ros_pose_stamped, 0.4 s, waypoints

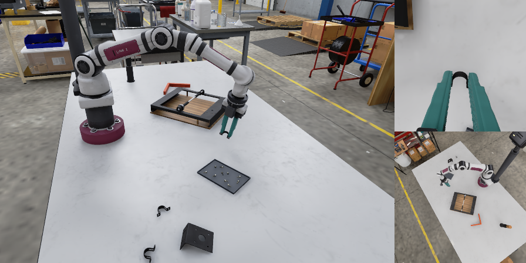R 448 -224 54, -7 22 -97, 62 -75 -22, 22. Camera 53 -998 575, 29 81 -52, 94 -33 1
pose: {position: {x: 0.4478, y: -0.2237, z: 0.0540}, orientation: {x: -0.936, y: -0.333, z: -0.002, w: 0.118}}
gripper: {position: 0.0220}

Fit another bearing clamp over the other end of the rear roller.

pose: {position: {x: 0.4661, y: -0.1505, z: 0.0666}, orientation: {x: -0.859, y: -0.421, z: -0.153, w: 0.248}}
gripper: {position: 0.0190}
